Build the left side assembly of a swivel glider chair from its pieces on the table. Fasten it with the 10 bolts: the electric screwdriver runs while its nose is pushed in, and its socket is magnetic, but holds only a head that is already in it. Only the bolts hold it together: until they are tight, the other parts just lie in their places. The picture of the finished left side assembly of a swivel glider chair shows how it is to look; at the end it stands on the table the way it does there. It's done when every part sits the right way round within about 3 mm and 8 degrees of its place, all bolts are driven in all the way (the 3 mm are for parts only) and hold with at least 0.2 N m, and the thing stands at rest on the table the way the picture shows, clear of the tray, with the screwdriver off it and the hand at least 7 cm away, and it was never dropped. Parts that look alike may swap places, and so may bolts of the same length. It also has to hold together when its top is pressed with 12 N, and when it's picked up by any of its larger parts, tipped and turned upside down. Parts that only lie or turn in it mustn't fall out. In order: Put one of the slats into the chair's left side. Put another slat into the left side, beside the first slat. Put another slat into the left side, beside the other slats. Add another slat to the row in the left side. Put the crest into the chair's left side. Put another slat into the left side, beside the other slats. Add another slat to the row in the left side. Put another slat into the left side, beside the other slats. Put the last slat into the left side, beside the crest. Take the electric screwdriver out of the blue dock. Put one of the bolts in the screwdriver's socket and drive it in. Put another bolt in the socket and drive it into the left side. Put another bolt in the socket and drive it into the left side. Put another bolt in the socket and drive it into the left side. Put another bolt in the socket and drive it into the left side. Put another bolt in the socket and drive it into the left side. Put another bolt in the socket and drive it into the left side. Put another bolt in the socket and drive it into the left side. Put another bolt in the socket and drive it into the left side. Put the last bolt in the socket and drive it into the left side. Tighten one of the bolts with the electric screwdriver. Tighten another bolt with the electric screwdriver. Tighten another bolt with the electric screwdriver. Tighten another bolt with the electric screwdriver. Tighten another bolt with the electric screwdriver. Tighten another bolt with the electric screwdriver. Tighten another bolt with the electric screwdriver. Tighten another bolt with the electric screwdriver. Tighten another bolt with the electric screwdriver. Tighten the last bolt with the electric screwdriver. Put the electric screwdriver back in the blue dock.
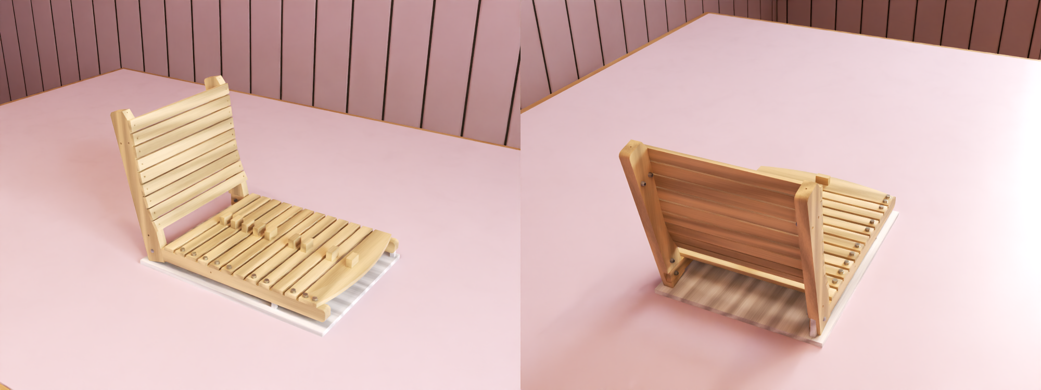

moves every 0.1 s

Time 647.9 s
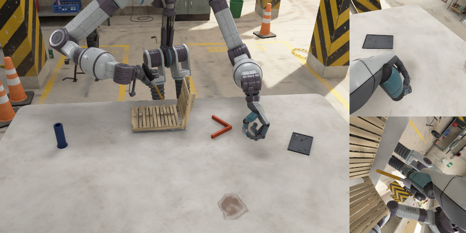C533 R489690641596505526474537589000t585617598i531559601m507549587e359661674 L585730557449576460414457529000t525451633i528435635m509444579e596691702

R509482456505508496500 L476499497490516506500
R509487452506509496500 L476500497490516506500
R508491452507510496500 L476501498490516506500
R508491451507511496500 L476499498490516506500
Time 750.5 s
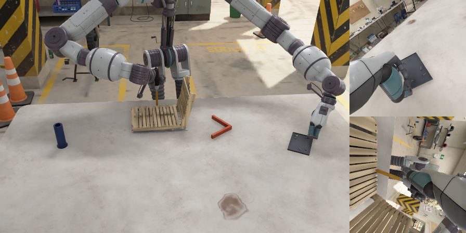C533 R495703641584543532458514590000t586617598i531558601m507549587e364649644 L662737571494599510542493590000t524456633i527427635m509446593e635646683

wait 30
R500501500
hold
hold
hold
hold
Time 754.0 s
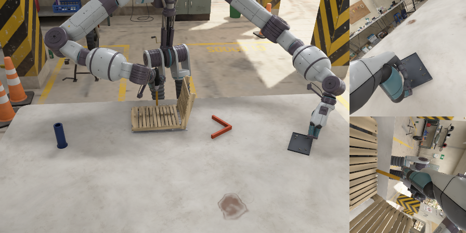C533 R495703641584544532458514590000t586617598i531558601m507549587e364649644 L662737571493599510542493590000t524456633i527427635m509446593e635646683

hold
hold
hold
hold
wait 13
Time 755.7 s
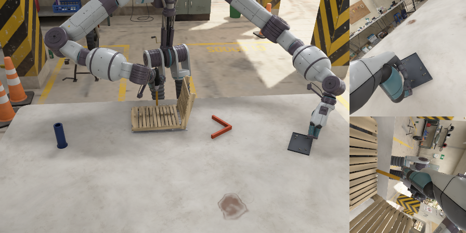C533 R495703641584544532458514590000t586617598i531558601m507549587e364649644 L662737571493599510542493590000t524456633i527427635m509446593e635646683

hold
hold
hold
hold
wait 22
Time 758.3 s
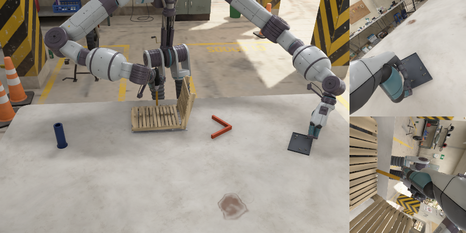C533 R495703641584543532458514590000t586617598i531558601m507549587e364649644 L662737571493599510542493590000t524456633i527427635m509446593e635646683

hold
hold
R500501500 L498502501500499500500
R500502500 L495503503
R500503500 L494506504500499500500
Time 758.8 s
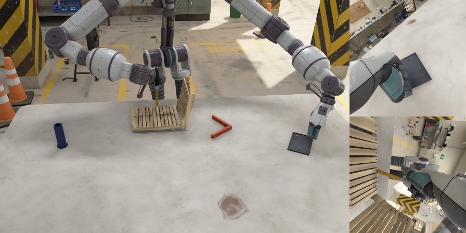C533 R495703641584544532458514590000t586617598i531558601m507549587e364649644 L661738572493599511542493591000t524456633i527427635m509446593e636647685

R500504500 L494506503
L495507502
R500503500 L496507501
L498506500
